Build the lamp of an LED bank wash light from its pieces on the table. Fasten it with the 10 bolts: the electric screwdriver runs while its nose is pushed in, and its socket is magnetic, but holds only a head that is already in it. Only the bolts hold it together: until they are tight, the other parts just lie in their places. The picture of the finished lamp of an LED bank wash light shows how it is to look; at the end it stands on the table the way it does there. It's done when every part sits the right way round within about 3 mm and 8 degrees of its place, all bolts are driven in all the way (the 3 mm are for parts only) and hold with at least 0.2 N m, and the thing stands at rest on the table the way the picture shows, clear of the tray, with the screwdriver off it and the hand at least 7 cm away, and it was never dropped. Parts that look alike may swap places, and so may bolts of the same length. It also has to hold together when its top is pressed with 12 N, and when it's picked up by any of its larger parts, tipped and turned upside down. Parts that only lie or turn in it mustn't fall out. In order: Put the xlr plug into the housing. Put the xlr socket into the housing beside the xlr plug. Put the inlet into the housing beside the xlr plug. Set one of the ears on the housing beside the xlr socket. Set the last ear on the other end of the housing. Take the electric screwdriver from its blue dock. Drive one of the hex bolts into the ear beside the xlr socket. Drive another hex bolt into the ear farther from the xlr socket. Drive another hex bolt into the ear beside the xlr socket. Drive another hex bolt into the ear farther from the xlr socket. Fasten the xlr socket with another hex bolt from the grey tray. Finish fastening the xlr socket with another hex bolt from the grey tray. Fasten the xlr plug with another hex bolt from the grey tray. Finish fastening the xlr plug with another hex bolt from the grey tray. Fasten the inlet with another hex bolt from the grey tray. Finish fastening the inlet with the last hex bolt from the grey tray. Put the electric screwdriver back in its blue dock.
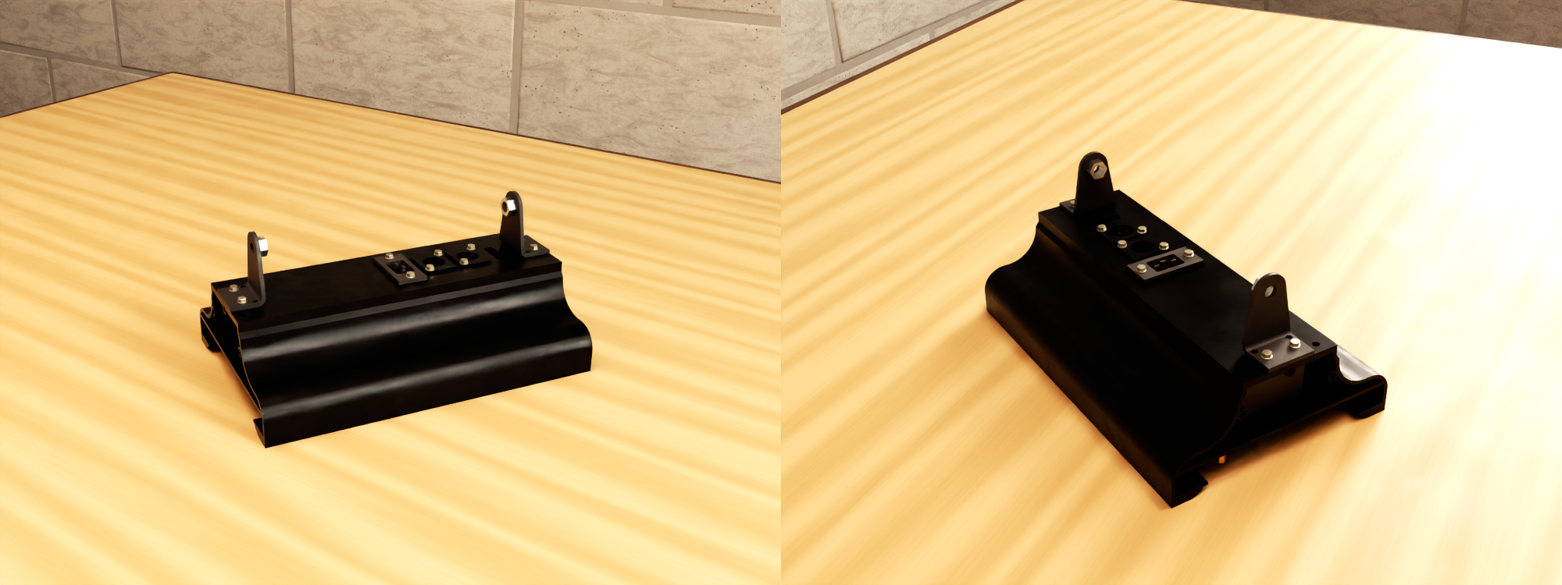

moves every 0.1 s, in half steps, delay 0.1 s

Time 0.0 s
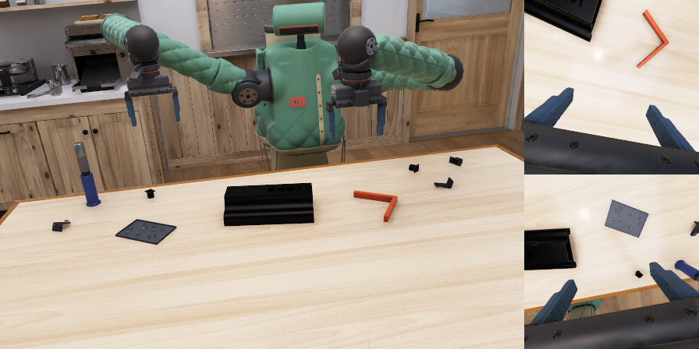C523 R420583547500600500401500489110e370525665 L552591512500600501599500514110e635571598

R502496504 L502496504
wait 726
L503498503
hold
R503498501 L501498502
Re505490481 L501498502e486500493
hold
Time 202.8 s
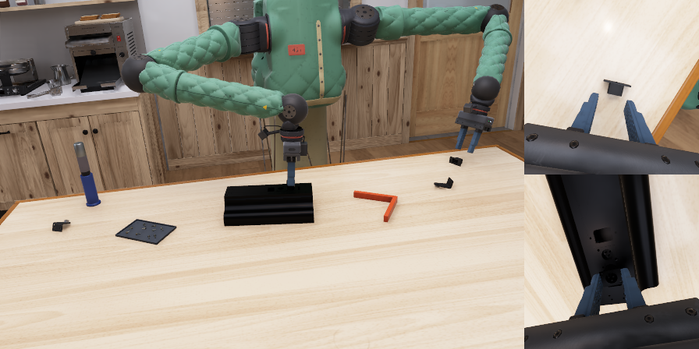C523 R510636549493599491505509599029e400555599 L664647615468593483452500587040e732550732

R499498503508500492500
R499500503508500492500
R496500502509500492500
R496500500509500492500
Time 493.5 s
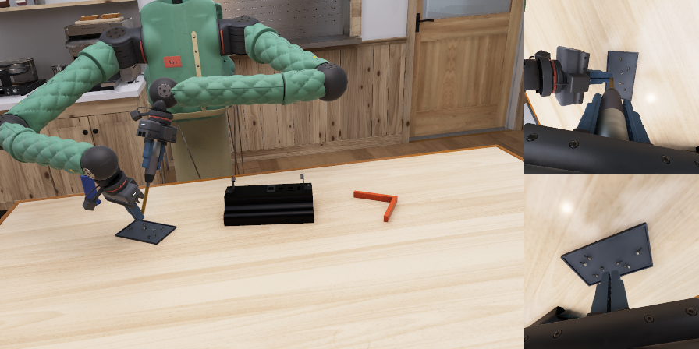C523 R401646525521593531417500556002e291590588 L410615541473589463549546574031e546571597

L500498506498508496500
R501496502 L498498505502492504500
L499498503505482507500
L500496500506480508500
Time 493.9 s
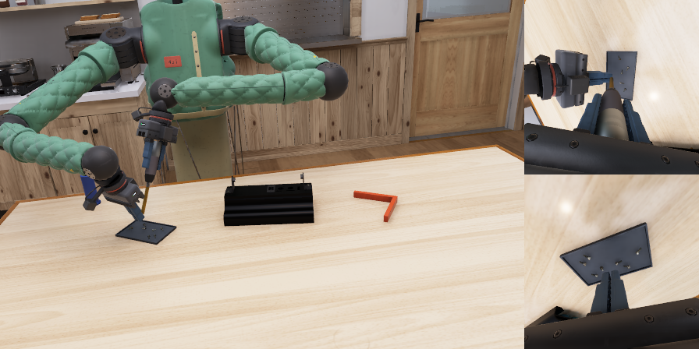C523 R401646525520593532417500555002e291590588 L410615542474589462550546573031e547571597

L502496499505486507500
hold
L502498504
hold
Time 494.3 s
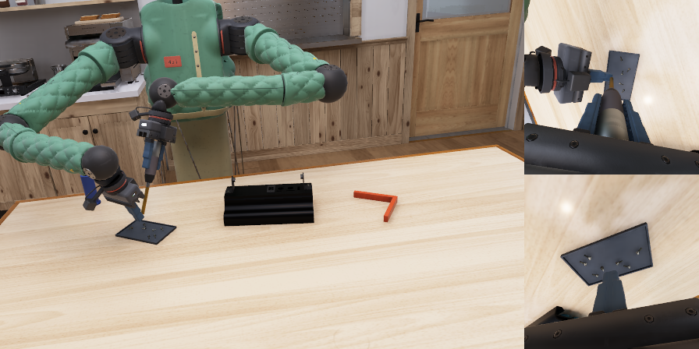C523 R401646525521593531417500555000e291590587 L410615541474589463543545578031e546573598

Le493532503
hold
hold
hold
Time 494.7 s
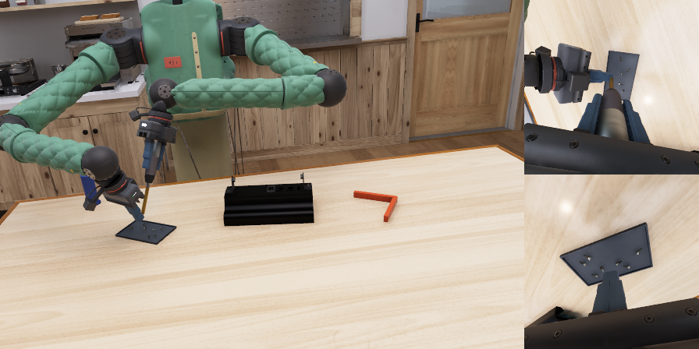C523 R401646525521593532417500555000e291590587 L410615541474589463543546578031e546576598

hold
hold
L501496502
hold
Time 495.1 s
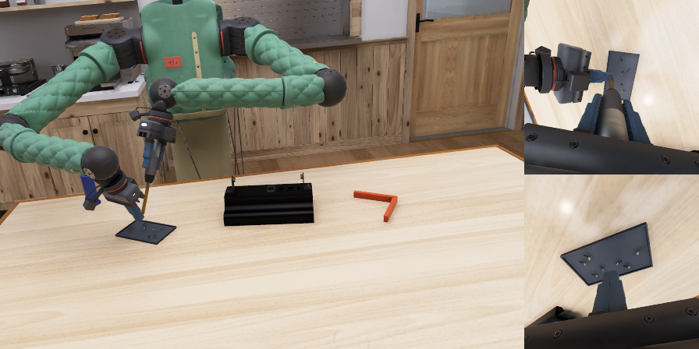C523 R401646525521593531417500555000e291590587 L410615541474589463543546578031e546576598

hold
hold
hold
hold
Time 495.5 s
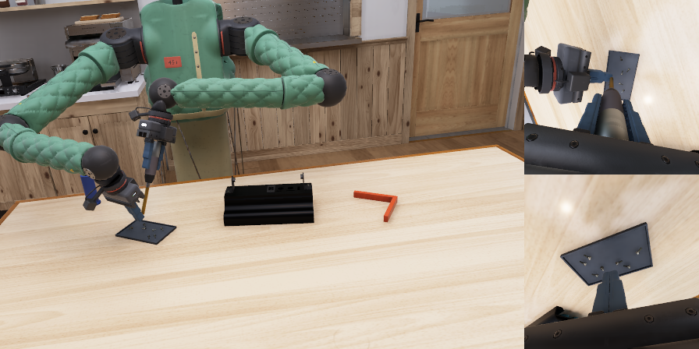C523 R401646525521593532417500555000e291590587 L410615541474589463543545578031e545576598

hold
hold
hold
hold
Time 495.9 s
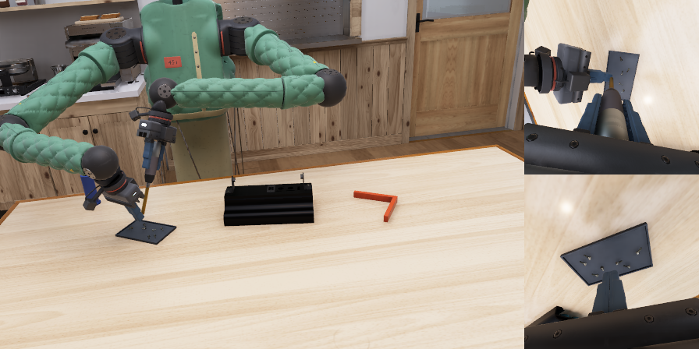C523 R401646525521593532417500555000e291590587 L410615541474589463543545578031e546576598

R501498502500500500514
R501498502500500500510
hold
hold
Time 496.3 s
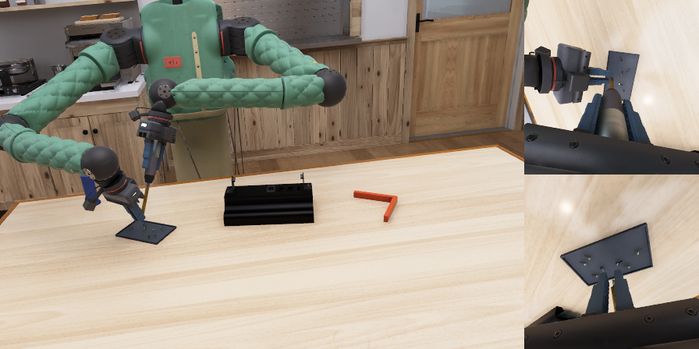C523 R401646525521593532417500555010e291590587 L410615541474589463543545578031e546576598

L503492503
L505486507
L511476511
L523464512502500499500
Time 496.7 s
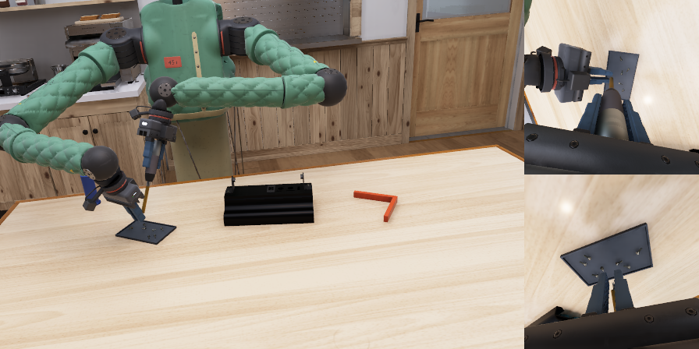C523 R401646525521593532417500555010e291590587 L411614542474589463543545578031e546576598

R503496503497498499500 L538454512504500498500
R508496503493490499500 L552448510505500496500
R512498503486480497500 L566444507507502495500
R518500501477468492500 L574446506508502494500
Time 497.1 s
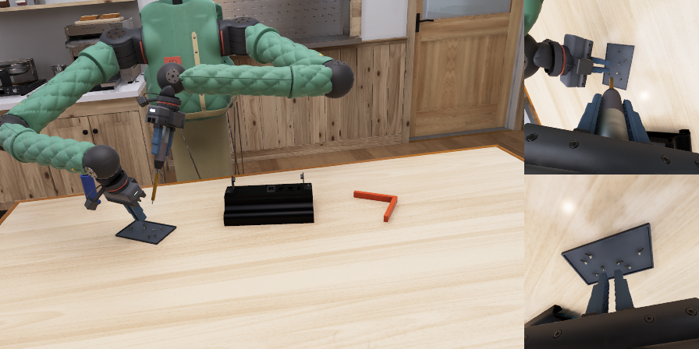C523 R402646525520594529414503551010e291590587 L420604544476591466544542579031e552570600

R522502500470458491500e508498494 L578448506508500494500
R524502501466454492500 L578448504508500494500
R524500501467452494500 L578450504508502494500
R523502503468450496500 L575456503507502495500
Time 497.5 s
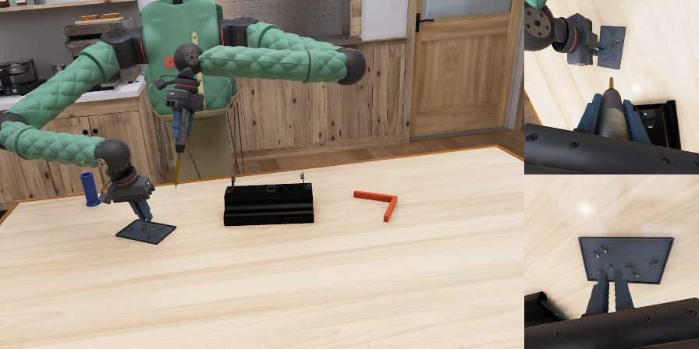C523 R407647525519597514403516519010e291589587 L436594545479594472546534582031e562562606

R523500503467450499500 L575462503507500495500
R524500501466450501500 L581470502508500494500
R524498501469452504500e514490487 L581478502508500492500
R525498502468450507500 L585480501508502492500
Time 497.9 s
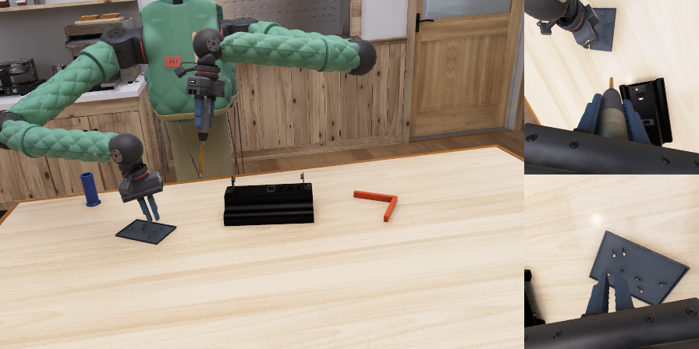C523 R413648524517598496404516477010e291589587 L453587545483596478548528583031e572557614

R520502502468454507500 L587480500508502494500
R517508504474462506500 L588480502508500494500
R512510502483472505500 L587480505508500494500e532484534
R505512502491484504500e513504495 L584482504508502494500
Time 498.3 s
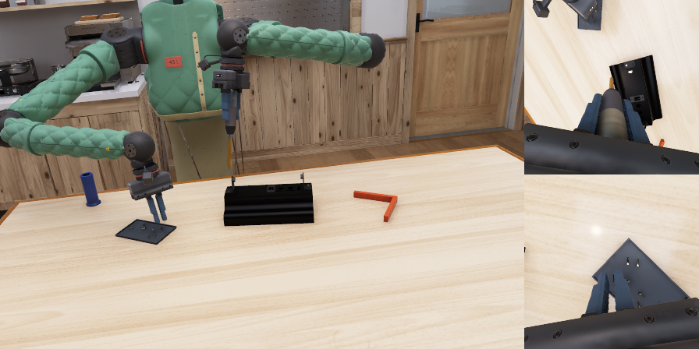C523 R418649525516597481416503446010e292587586 L473584545487598484550520584031e581554623

R501510502 L583482502508502492500e524492531
R500500500498500501500 L581488502508500492500
L588506504508500494500
L587512500508502494500
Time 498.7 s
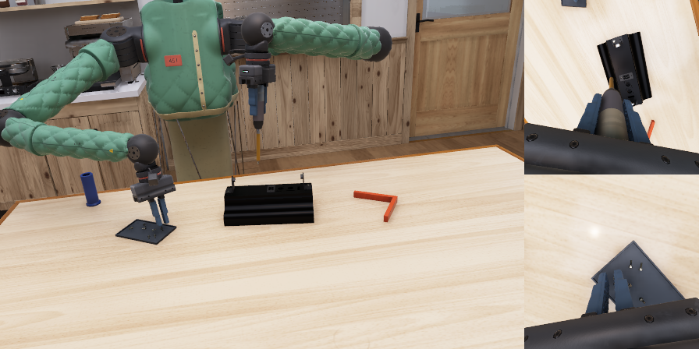C523 R418651525515597479419500442010e293586585 L492582545492599491552512585031e588551632

L585516501508502494500
R496496502 L583516502508500492500
L578514504508500492500
L569518503507502495500
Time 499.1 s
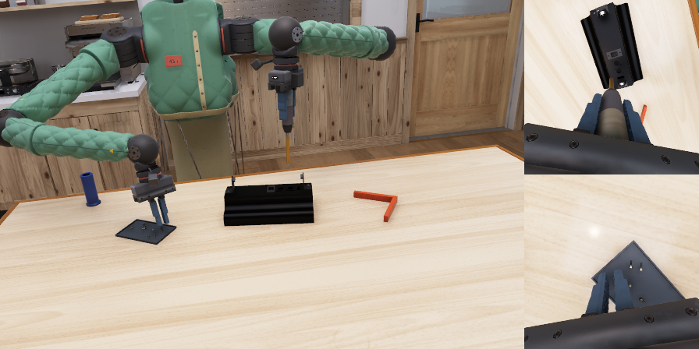C523 R418651525515597479419500442010e293586585 L512586545496600497553505585031e594551641

L555524503505502496500
L538532501503500497500e502508506
L514534503
L502536504
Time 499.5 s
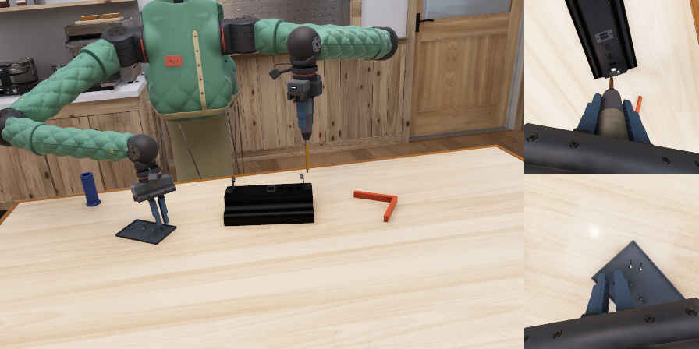C523 R418651525515597479418500442010e293586585 L523593546498600501553500585031e597552647

L497534503
L496522502
L498510501
L499502503
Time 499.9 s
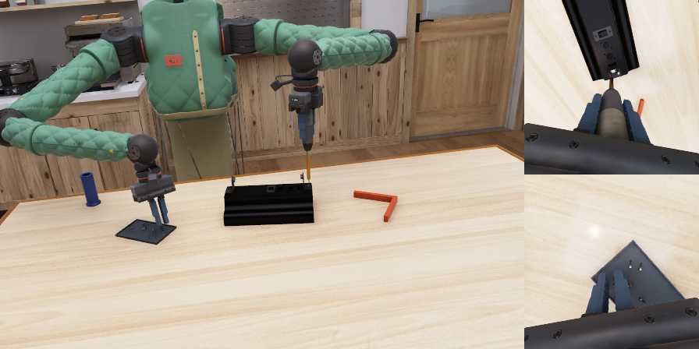C523 R418651525515597479418500442010e293586585 L523601546498600501553500585031e597555648

hold
hold
hold
hold
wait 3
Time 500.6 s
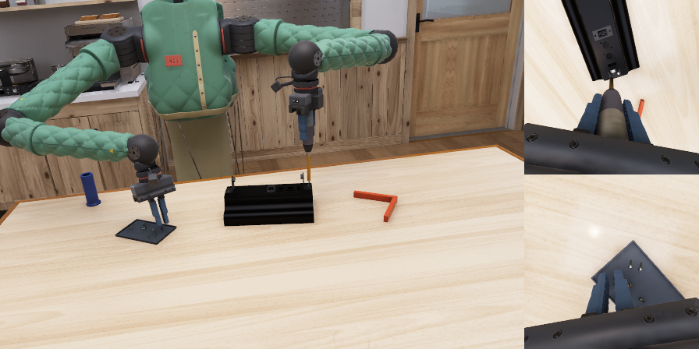C523 R418651525515597479418500442010e293586585 L523601546498600501553500585031e597555648

hold
hold
hold
hold
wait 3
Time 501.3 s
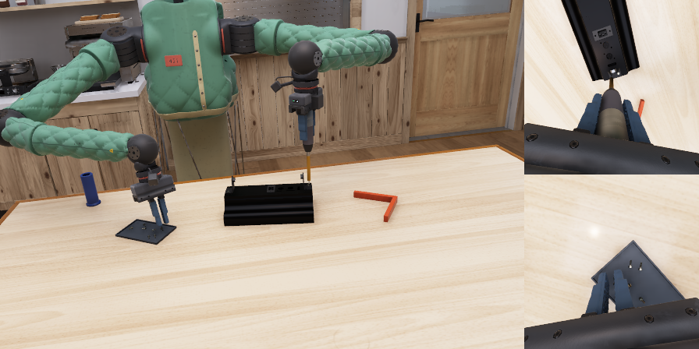C523 R418651525515597479418500442010e293586585 L523601546498600500553500585031e597555648

hold
hold
hold
hold
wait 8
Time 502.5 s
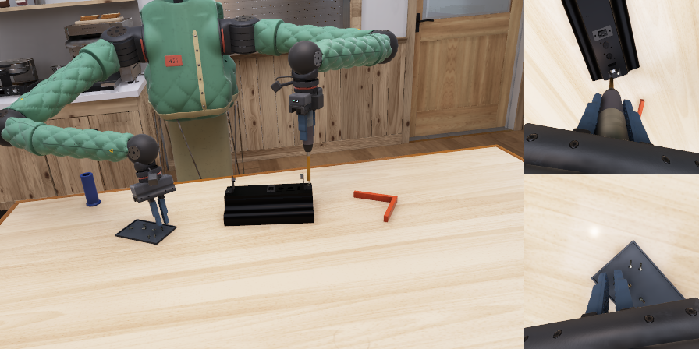C523 R418651525515597479418500442010e293586585 L523601546498600500553500585031e597555648

hold
hold
hold
hold
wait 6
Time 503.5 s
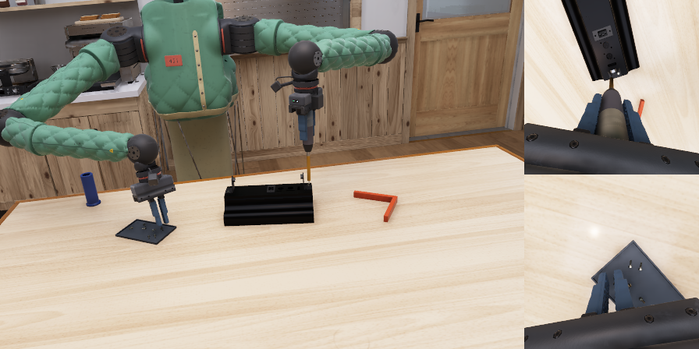C523 R418651525515597479418500442010e293586585 L523601546498600500553500585031e597555648

hold
hold
hold
hold
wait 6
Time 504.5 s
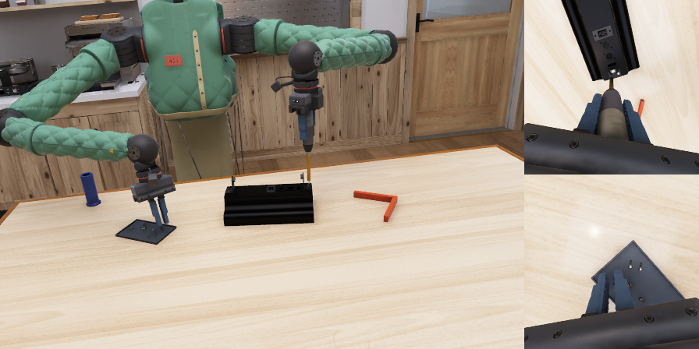C523 R418651525515597479418500442010e293586585 L523601546498600500553500585031e597555648

hold
hold
hold
hold
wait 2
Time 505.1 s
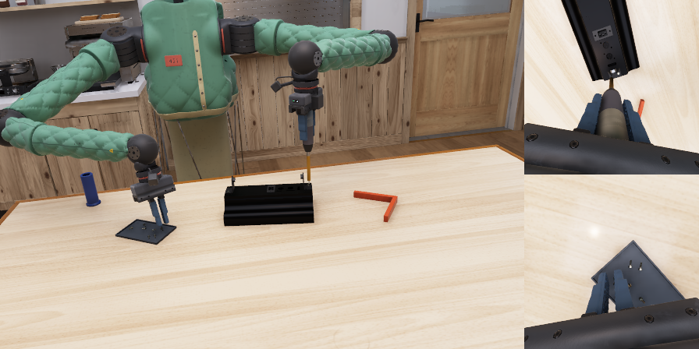C523 R418651525515597479418500442010e293586585 L523601546498600500553500585031e597555648

L496500502
L496506502502500499500
L496510502
L496510502
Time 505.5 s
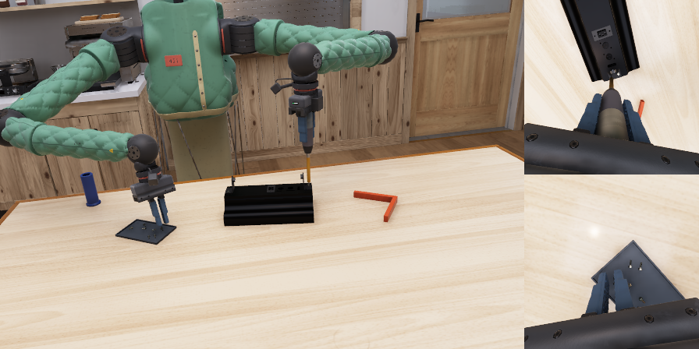C523 R418651525515597479418500442010e293586585 L523603546499600501553500585031e597556648

L497506503
L497502503
L499498503
L498496501
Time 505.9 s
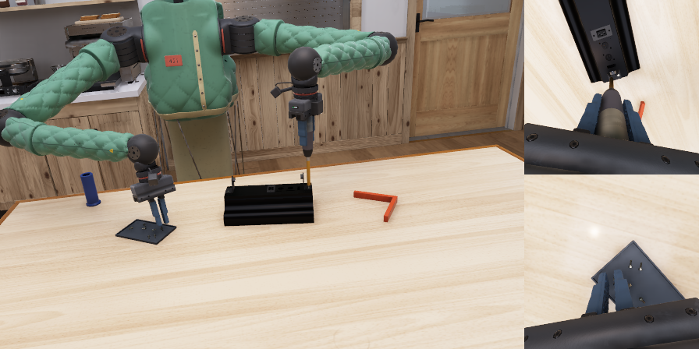C523 R418651525515597479419500442010e293586585 L523605546499600501553499585031e597557648

hold
hold
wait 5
L496498502
L496498502498500501500
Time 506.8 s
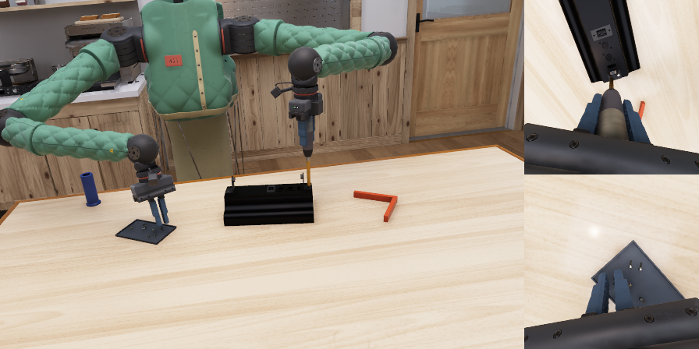C523 R418651525515597479418500442010e293586585 L523605546499600501553499585031e597557648

hold
L499498503
L498494505
L496494506
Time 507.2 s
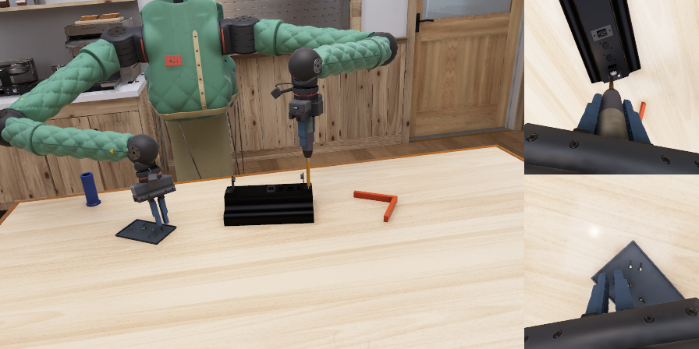C523 R418651524515597479418500442010e293586585 L523606546498600501553500585031e597557648

L493496505
L494496500
L495496498
L499498498
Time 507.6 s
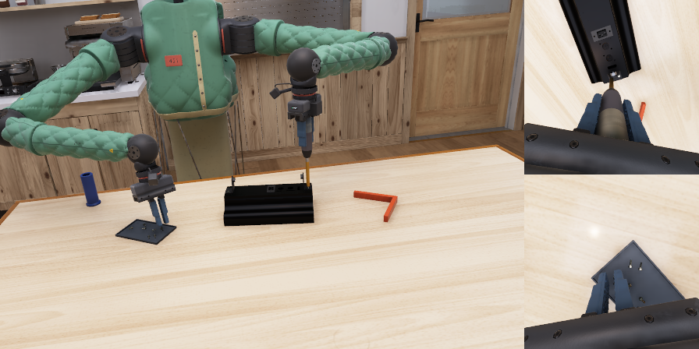C523 R418651525515597479418500442010e293586585 L522606546499600501553500585031e597557648

L500498500
L499496503
L498496505
hold
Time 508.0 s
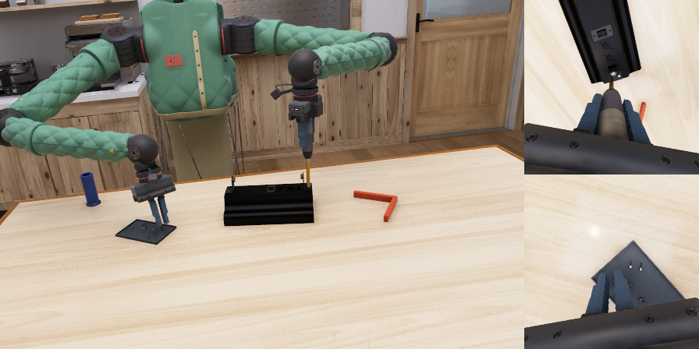C523 R418651525515597479419500442010e293586585 L522606546498600501553500585031e597557648

hold
hold
hold
Le488544488
hold
